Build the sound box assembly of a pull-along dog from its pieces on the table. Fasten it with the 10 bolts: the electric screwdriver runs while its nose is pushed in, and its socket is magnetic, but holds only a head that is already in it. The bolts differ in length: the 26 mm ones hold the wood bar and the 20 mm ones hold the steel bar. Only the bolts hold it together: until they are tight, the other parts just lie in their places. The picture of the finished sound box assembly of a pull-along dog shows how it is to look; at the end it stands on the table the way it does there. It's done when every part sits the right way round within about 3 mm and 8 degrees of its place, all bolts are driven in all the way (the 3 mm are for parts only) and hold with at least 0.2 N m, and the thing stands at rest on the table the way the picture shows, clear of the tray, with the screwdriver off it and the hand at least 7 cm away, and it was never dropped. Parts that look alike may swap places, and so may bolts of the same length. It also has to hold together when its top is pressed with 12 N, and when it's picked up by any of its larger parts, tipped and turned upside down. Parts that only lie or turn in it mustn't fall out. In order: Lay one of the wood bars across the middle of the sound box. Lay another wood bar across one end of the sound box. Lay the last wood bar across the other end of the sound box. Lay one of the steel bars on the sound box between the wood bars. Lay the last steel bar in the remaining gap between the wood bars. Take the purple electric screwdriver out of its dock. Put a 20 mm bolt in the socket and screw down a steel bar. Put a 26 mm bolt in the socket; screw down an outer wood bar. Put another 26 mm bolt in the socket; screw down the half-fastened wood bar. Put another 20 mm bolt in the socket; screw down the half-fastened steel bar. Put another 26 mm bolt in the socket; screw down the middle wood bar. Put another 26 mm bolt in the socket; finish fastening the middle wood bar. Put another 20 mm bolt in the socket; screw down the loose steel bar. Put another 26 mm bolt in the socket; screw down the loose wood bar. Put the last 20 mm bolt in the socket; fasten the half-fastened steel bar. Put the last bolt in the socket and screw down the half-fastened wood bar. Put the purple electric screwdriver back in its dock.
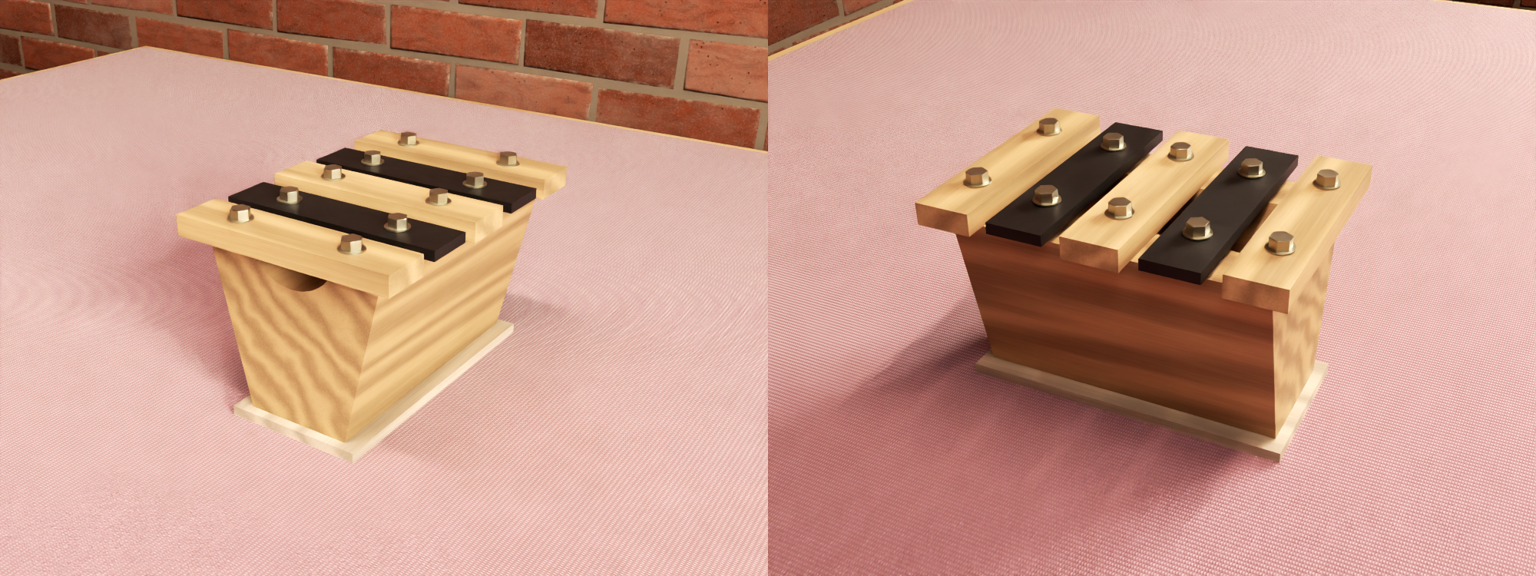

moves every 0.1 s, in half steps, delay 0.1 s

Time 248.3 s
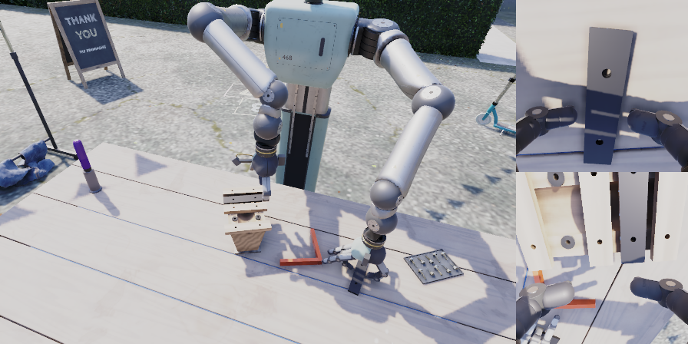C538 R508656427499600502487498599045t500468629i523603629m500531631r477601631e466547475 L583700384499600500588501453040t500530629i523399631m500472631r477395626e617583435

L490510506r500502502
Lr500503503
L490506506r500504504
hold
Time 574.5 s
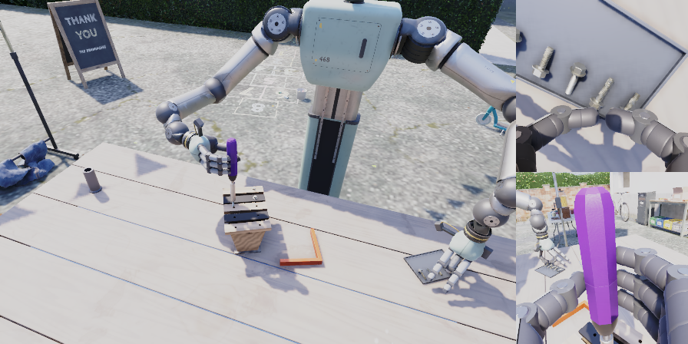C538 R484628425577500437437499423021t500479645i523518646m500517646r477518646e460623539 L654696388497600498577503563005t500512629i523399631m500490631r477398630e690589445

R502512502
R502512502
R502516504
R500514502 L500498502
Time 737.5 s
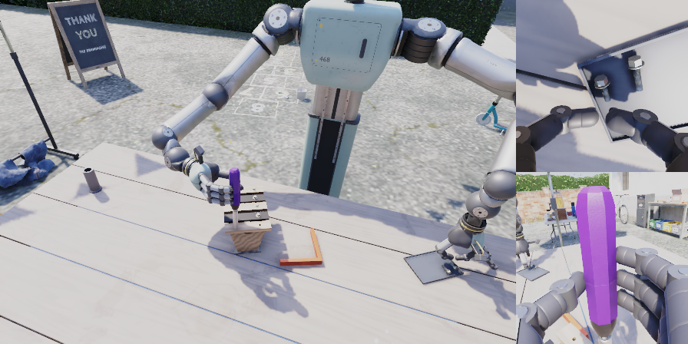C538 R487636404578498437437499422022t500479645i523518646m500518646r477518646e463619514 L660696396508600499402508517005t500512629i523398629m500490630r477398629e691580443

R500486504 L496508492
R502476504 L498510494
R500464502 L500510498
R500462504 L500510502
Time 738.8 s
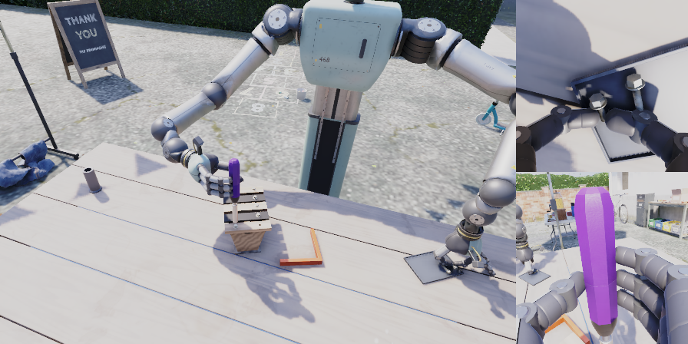C538 R487629404578499437437499422022t500479645i523518646m500518646r477518646e462619517 L659701394509600498402509517003t500511629i523398629m500491630r477398629e688582441

L498502504t500498498m500504498
Li500502502m500505497r500503502
Li500503503r500504504
Lt500497498m500506497r500504503
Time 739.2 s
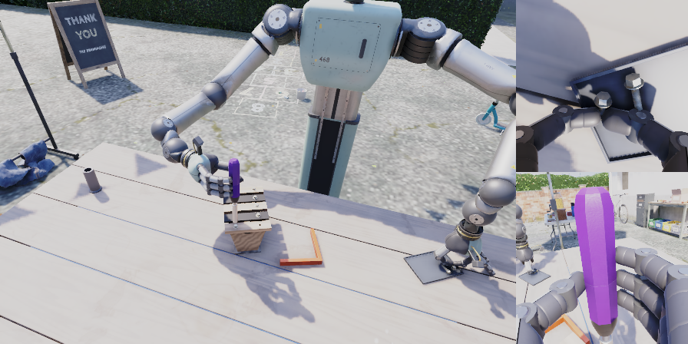C538 R487629404578499437437499423022t500479645i523518646m500518646r477518646e462619517 L659701394509600498402509517000t500509629i523398629m500491630r477398630e688582441

L500500502m500506497r500504504
L500496502t500496498i500502501m500507496r500504503
L500492502i500502501m500508496r500504503
L502484502t500495497i500502501m500509495r500502501
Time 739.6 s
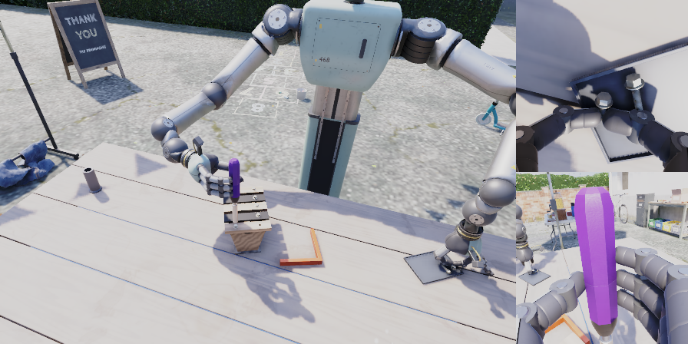C538 R487629404577499437437499423022t500479645i523518646m500518646r477518646e462619517 L659701394509600498402509517000t500510629i523401633m500492630r477403634e689582441

L504476502t500494497i500505503m500510495r500502502
L502472502t500493496m500510494r500502501
L500470502i500503503m500511493r500503502
R500496502 L500474502t500492495i500502502m500512493r500501500
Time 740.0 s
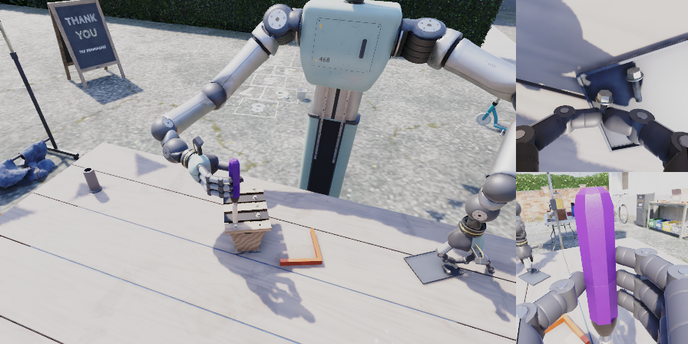C538 R487629404578499437437499423022t500479645i523518646m500518646r477518646e462619517 L659696394509600498402509517000t500510629i523406635m500492630r477406636e690580442

L500480502t500491494i500503502m500513492r500501501
L500488502m500514491r500502501
Lt500490494i500502501
Lt500490493i500501501m500515490r500502501
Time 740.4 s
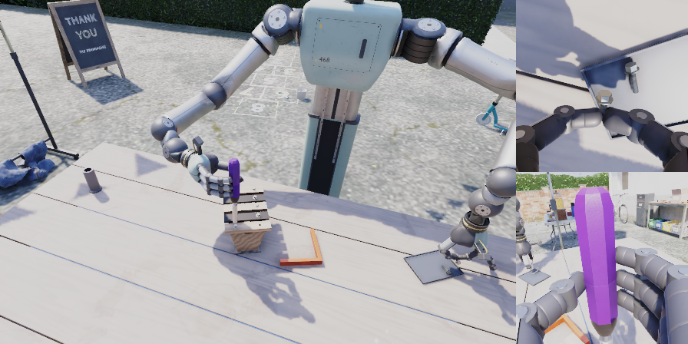C538 R487629404578499437437499422022t500479645i523518646m500518646r477518646e462619517 L659692394509600498402509517000t500510629i523409638m500492630r477408637e692578443

Rm500482493 Lt500489493i500502501m500516490r500502501
Lm500517489
Lt500488492i500502501m500517488r500502501
Li500501501m500518487r500502501
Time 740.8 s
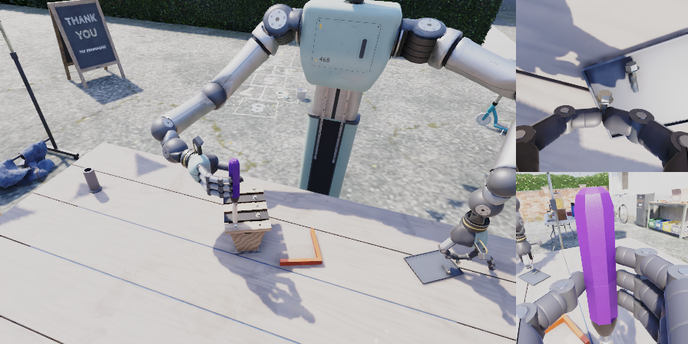C538 R487629404578499437437499423022t500479645i523518646m500518646r477518646e462619517 L659692394509600498402509517000t500510630i523411639m500493630r477411639e692578443

Lt500488491i500501501r500502501
Lt500487490i500502501m500519486r500502501
Li500502501m500520486r500502502
Lt500486490i500502501m500520485
Lt500486489i500502501m500521484r500502501
Lt500485489r500502501
Li500502501m500522483r500502501
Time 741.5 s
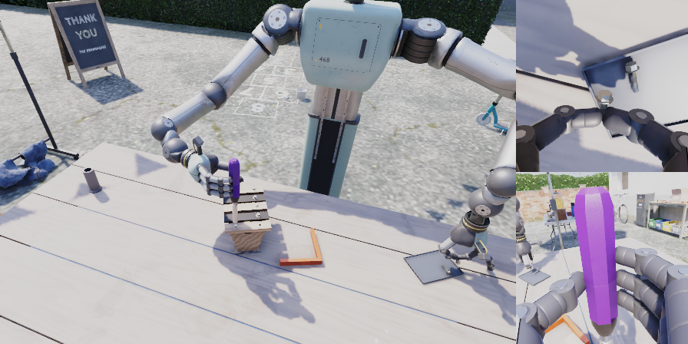C538 R487629404578499437437499423022t500479645i523518646m500518646r477518646e462619517 L659692394509600498402509517000t500509630i523415641m500492630r477415642e692578443

Lt500485488i500502501m500523482
Lt500484488r500502501
Lt500484487i500502501m500524481r500502501
Lt500483487i500502501r500502501
Lm500525480r500502501
Lt500483486i500502501m500526479r500502501
Lt500482485i500502501m500526478r500502501
Rr500483493 Li500503502m500527478r500502501
Lm500527477r500502501
Lt500481485i500502501r500502501
Li500502501r500502501
hold
Lt500481484
hold
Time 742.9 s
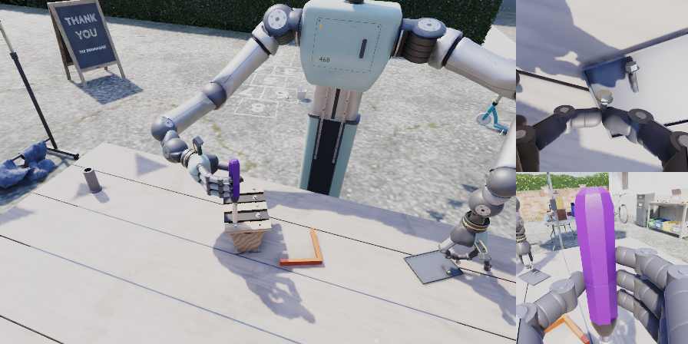C538 R487629404578499437437499423022t500479645i523518646m500518646r477518646e462619517 L659692394509600498402509517000t500509630i523422645m500492631r477423645e692578443

hold
Lr500501500
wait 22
Ri500482492
hold
hold
hold
hold
hold
hold
hold
hold
Ri500482493
hold
hold
hold
R514494505 L498496502498494502500
R532488505 L492492502496484506500
R560482507 L484486503494468510500
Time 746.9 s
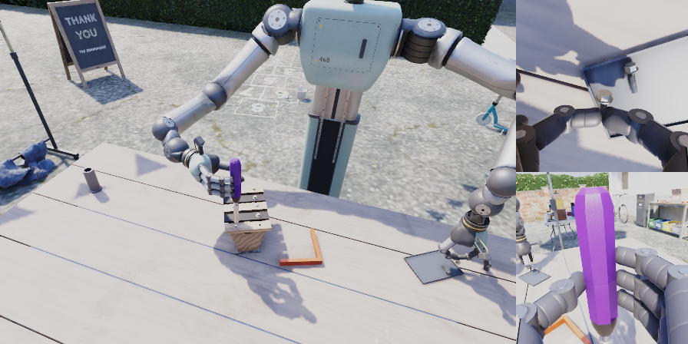C538 R488629404578499437437499422022t500479645i523518646m500518646r477518646e462620518 L659692394508600497401508513000t500509630i523422645m500492631r477423645e692578443

R582476508 L478482505491456514500
R598474506e541542520 L474480505491448518500
R606474503498502498500 L472480505491442520500
R608478503 L468480505491442520500
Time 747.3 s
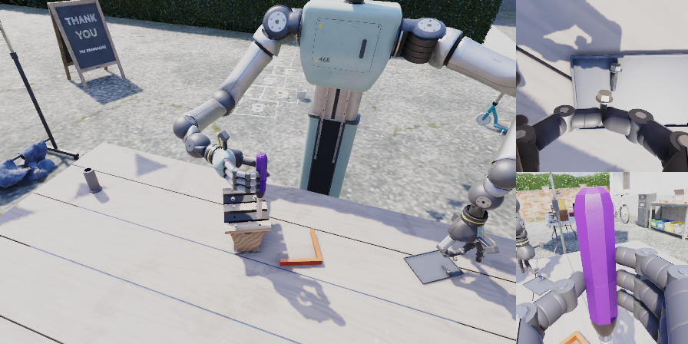C538 R507624405577499437437499423022t500479645i523518646m500518646r477518646e470628522 L654688394499600492402497479000t500509630i523422645m500492631r477423645e696577447

R610484503500502500500 L468482507493442522500
R612490505500502500500 L466480506497440524500
R608494507 L468480509499442524500
R612500509 L466478508499442526500
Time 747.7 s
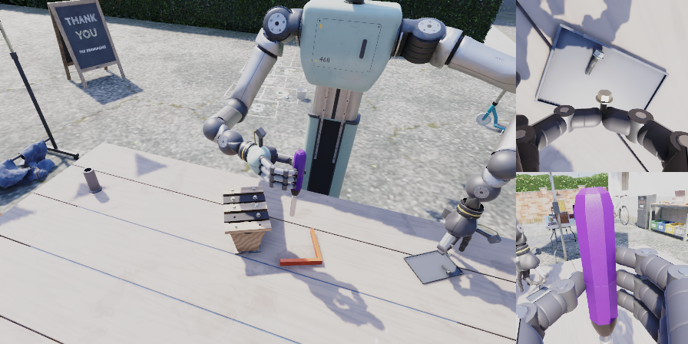C538 R531622405576499435435499424022t500479645i523518646m500518646r477518646e481636524 L646685395487598486423481439000t500509630i523422645m500492631r477423645e700577451

R612500507 L466478510501442526500
R610502507498502500500 L466476508501442528500
R602502505 L468478509503444528500
R592506504 L468480509507446528500
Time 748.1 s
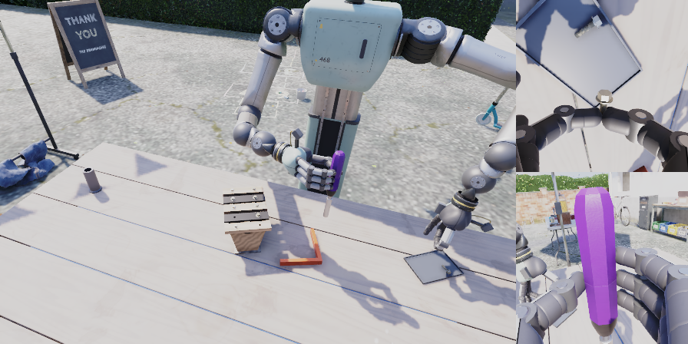C538 R555623405576498435435499424022t500479645i523518646m500518646r477518646e495642524 L639680396476594478461470413000t500509630i523422645m500492631r477422645e704575456

R576508503 L468482507507448530500
R556512504 L468488507509446530500
R536514506500502498500 L468492509511446533500
R516512505 L468496507513448533500
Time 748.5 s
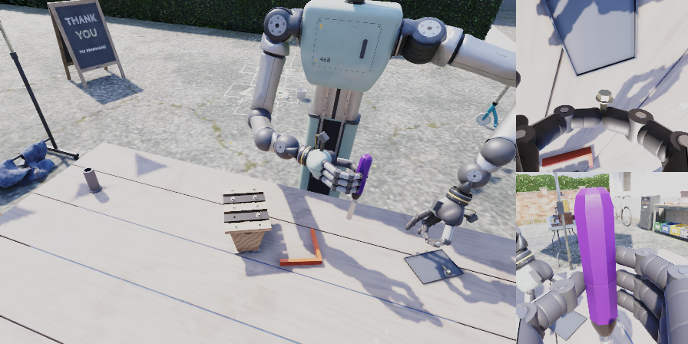C538 R571625405576498435435499424022t500479645i523518646m500518646r477518646e505645524 L632677397465590472506472404000t500509630i523422645m500492630r477422645e706575460

R506508504500500500500 L466498506514448535500
L466498506514450535500
L466500506516452537500e498504500
L466500506518452537500
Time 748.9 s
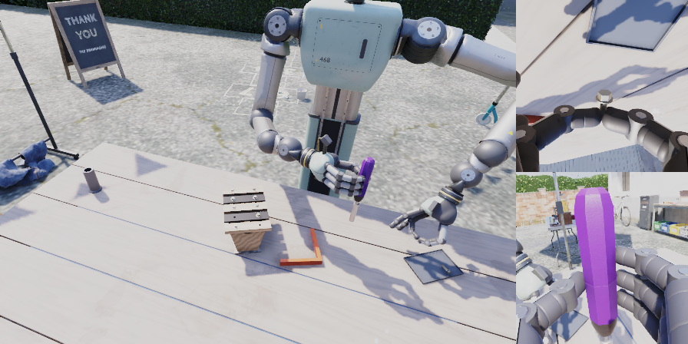C538 R572627405575498434434499425022t500479645i523518646m500518646r477518646e507646525 L624677398455583466547490412000t500509630i523422645m500492630r477422645e707576461

L466500504518452537500
L468502507520454537500
L468498509522456539500
L468498509524458541500
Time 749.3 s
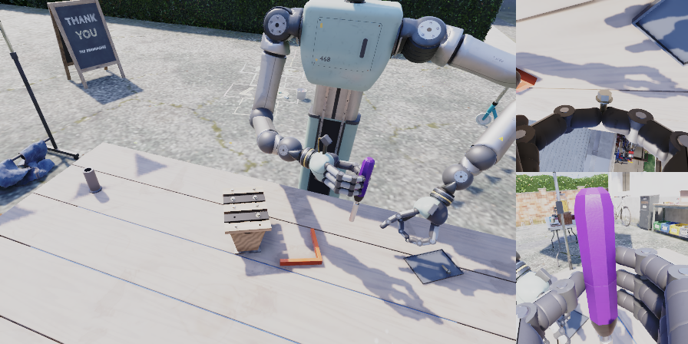C538 R572627405575498434434499425022t500479645i523518646m500518646r477518646e507645525 L617678398446574461574519435000t500509630i523422645m500492630r477422645e707578461

L468496509524460541500
L468496509526460541500
L468498507528462541500
L470500507528464541500m500527478
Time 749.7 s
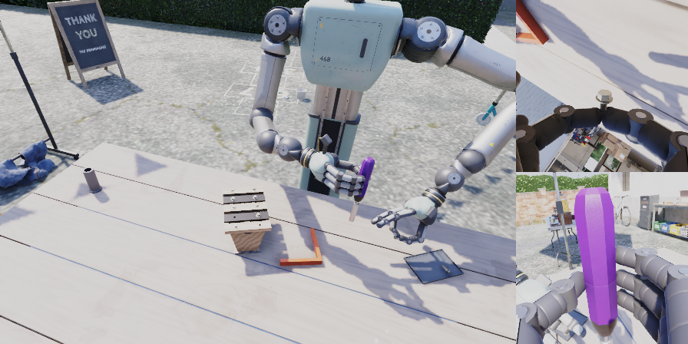C538 R572627405575498434434499425022t500479645i523518646m500518646r477518646e507645525 L610677400437564456578553467000t500509630i523422645m500492630r477422645e706581462

L470502507528464541500
L468502509530466543500e486528491
L466500508532468543500
L466496506532470543500
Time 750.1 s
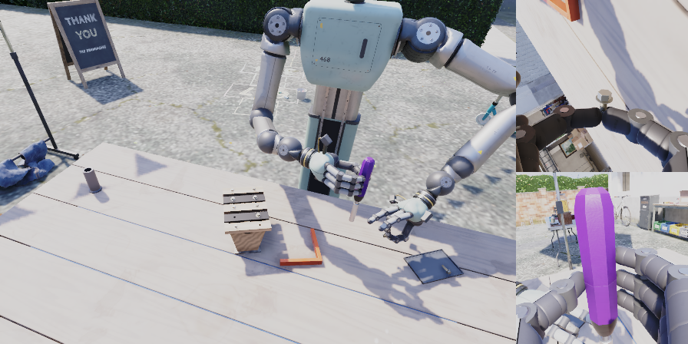C538 R572627405575498434434499425022t500479645i523518646m500518646r477518646e507645525 L603678401430554453560580502000t500509630i523422645m500492631r477422645e704587461

L468496507532472543500
L468494507534474546500
L468494509536476546500
L468492507536478546500
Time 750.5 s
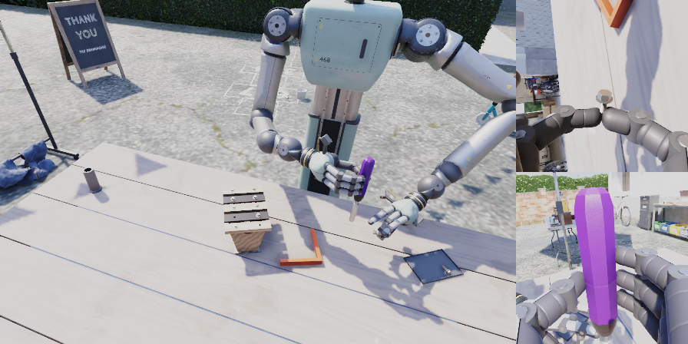C538 R572627405575498434434499425022t500479645i523518646m500518646r477518646e507645525 L596677401424542450528590533000t500509630i523422645m500492631r477422645e701593461

L468494507536478546500
L468494505536480546500
Rt500531484 L466492506538484546500
L466490506540486548500
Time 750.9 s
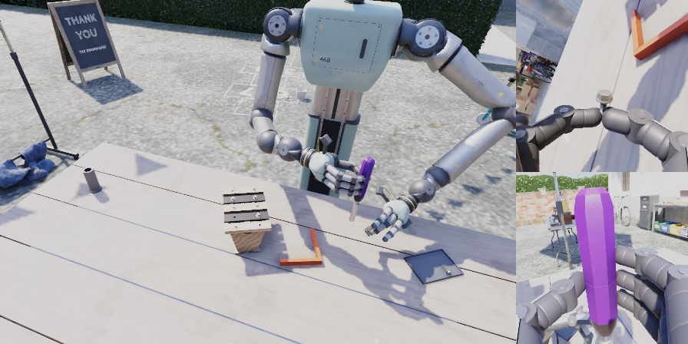C538 R572627405575498434434499425022t500479645i523518646m500518646r477518646e507645525 L589675402420529448490580560000t500509630i523422645m500492631r477422645e698601462

L466492508538486548500e476536503
L466492506538488546500
L464492504540490546500
L466494504540492546500
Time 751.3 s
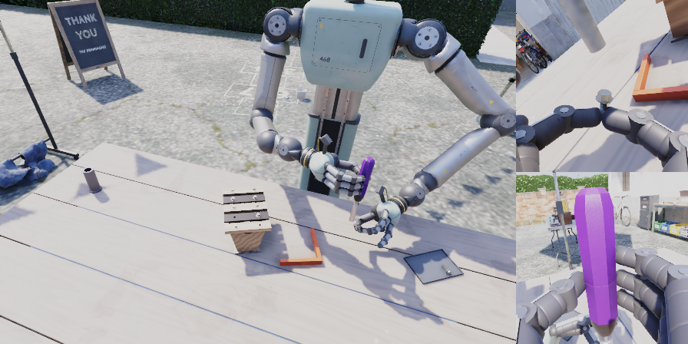C538 R572627405575498434434499425022t500479645i523518646m500518646r477518646e507645525 L581673403417516447460550577000t500509630i523422645m500492631r477422645e693609463

L468494505538494546500
Ri500483493 L470494505534496542500
L476496503529498533500
L482496503521500523500t500481483
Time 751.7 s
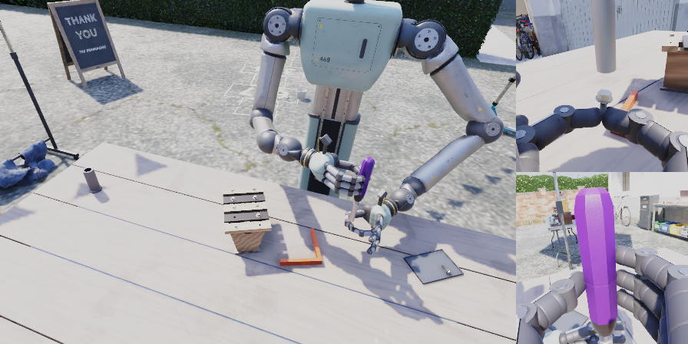C538 R572627405575498434434499425022t500479645i523518646m500518646r477518646e507645525 L575672403416504447447512584000t500509630i523422645m500492631r477422645e687618466

L490496504511500513500
hold
L498498502500500502500
hold
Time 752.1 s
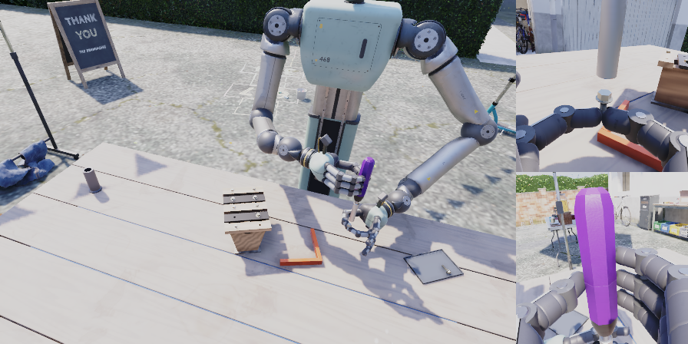C538 R572627405575498434434499425022t500479645i523518646m500518646r477518646e507645525 L573672403415501447447500585000t500509630i523422645m500492630r477422645e685621468

hold
hold
hold
hold
hold
hold
hold
hold
hold
hold
hold
L500498504
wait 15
Ri500483494
hold
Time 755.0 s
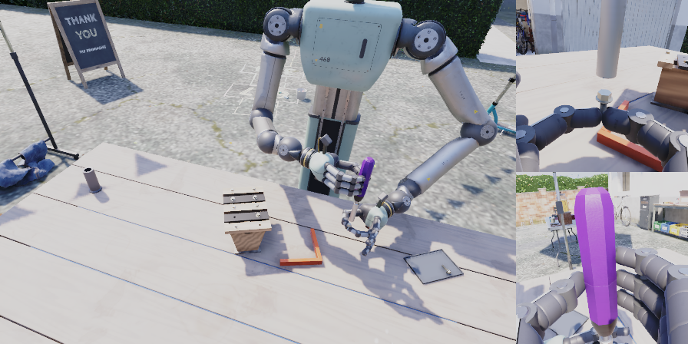C538 R572627405575498434434499425022t500479645i523518646m500518646r477518646e507645525 L573672404415500447447500585000t500509630i523422645m500492630r477422645e685621468

hold
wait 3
R498502502
R496506502
R496508502
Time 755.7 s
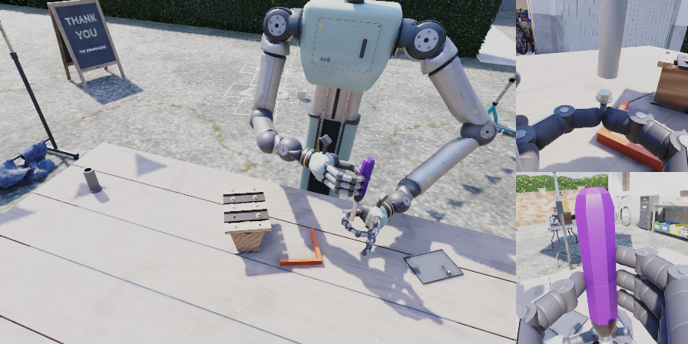C538 R572627405575498434434499425022t500479645i523518646m500518646r477518646e507645525 L573672404415500447447500585000t500509630i523422645m500492630r477422645e685621468

R496508502
R498508504
R500508504
R500504504
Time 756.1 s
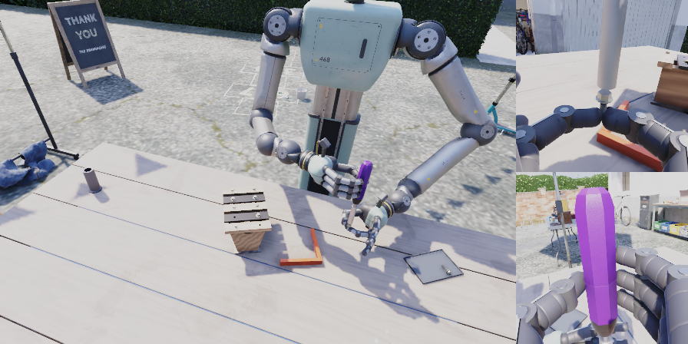C538 R571630405575498434434499425022t500479645i523518646m500518646r477518646e507645525 L573672404415500447447500585000t500509630i523422645m500492630r477422645e685621468

R498502502
R498500502
R500500502
L498496502
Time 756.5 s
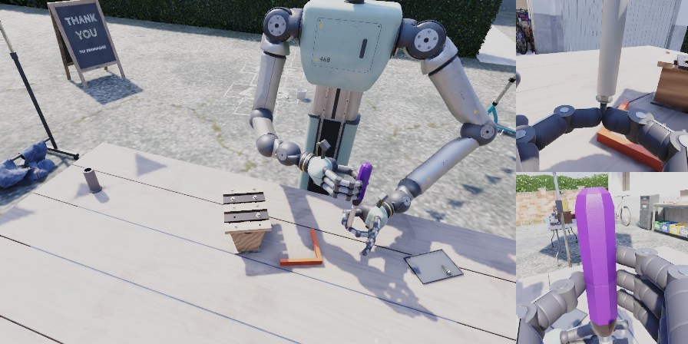C538 R572631405575498434434499425022t500479645i523518646m500518646r477518646e507645526 L573672404415500447447500585000t500509630i523422645m500492630r477422645e685621468

R500500506 Lm500527479
R498500506
R496498504r500482493
R496498500500494500500
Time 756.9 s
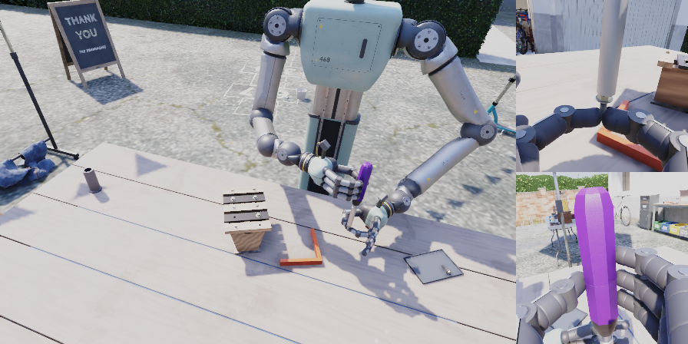C538 R572631405575498434434499425022t500479645i523518646m500518646r477518646e507646526 L573672404415500447447500585000t500509630i523422645m500492631r477422645e685621468

R496500498500490500500
R498500500500496500500
R502498504500508500500 Lm500527478
R504496506500516500500 L500496504500500500500
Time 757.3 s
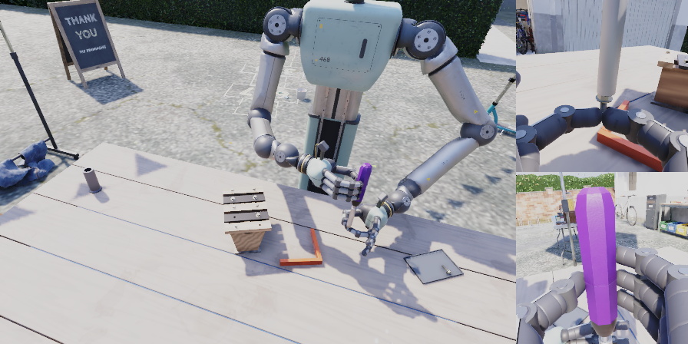C538 R571631405578498437437499422022t500479645i523518646m500518646r477518646e505645523 L573672403415500447447500585000t500509630i523422645m500492631r477422645e685621468

R504496508500516500500
R500498506500504500500 L500496502
R496498502500492500500
R494498500500490498500
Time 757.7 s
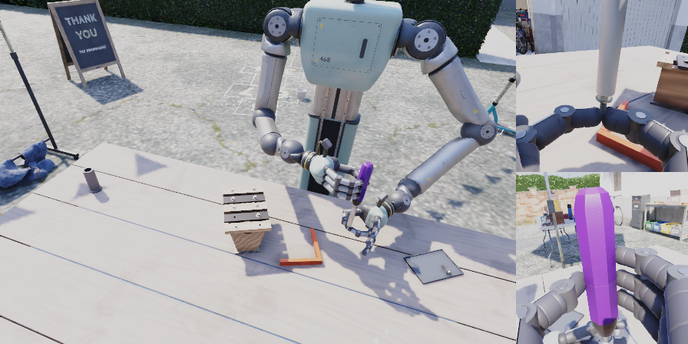C538 R572631406572498431431499428022t500479645i523518646m500518646r477518646e509646528 L573672404415500447447500585000t500509630i523422645m500492631r477422645e685621468

hold
hold
hold
hold
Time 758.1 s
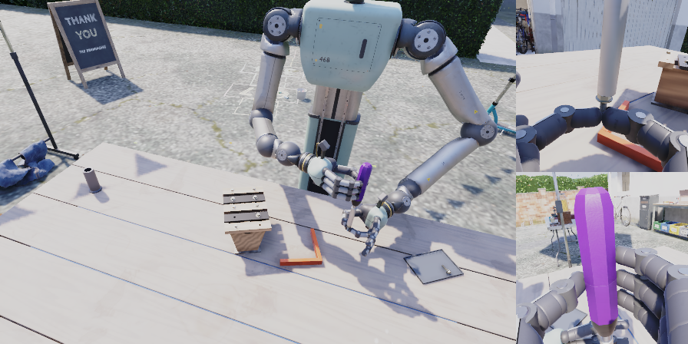C538 R571631405575498434434499425022t500479645i523518646m500518646r477518646e507646526 L573672403415500447447500585000t500509630i523422645m500492631r477422645e685621468

hold
hold
hold
hold
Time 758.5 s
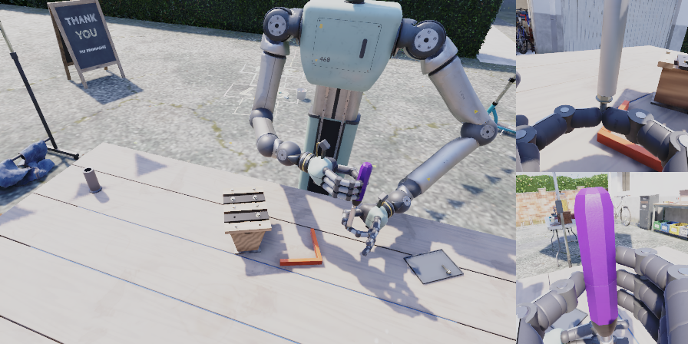C538 R571631405575498434434499425022t500479645i523518646m500518646r477518646e507646526 L573672403415500447447500585000t500509630i523422645m500492631r477422645e685621468

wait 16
R500498502
hold
hold
hold
R500498502500498500500
R500498500500494500500
R498498502500490500500
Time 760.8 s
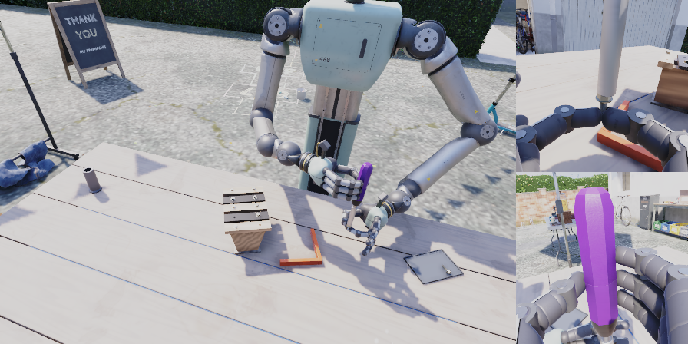C538 R572631405576498435435499424022t500479645i523518646m500518646r477518646e507645525 L573672403415500447447500585000t500509630i523422645m500492631r477422645e685621468

R498498504500486500500
R496498504500488500500
R494498504500492500500
R496498502500500500500
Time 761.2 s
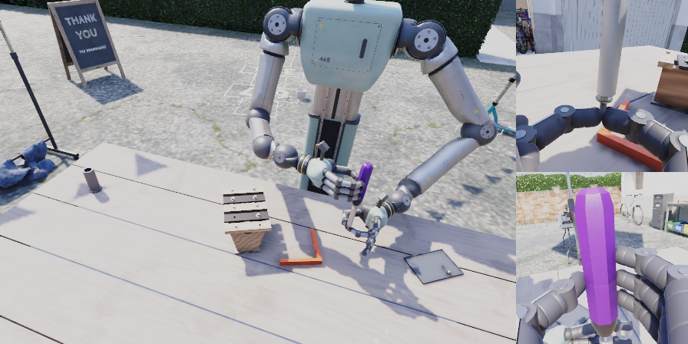C538 R572631405581498441441499419022t500479645i523518646m500518646r477518646e503644521 L573672403415500447447500585000t500509630i523422645m500492631r477422645e685621468

R498498502500510500500
R502498502500516500500i500482493
R504498504500518500500
R504498506500520500500
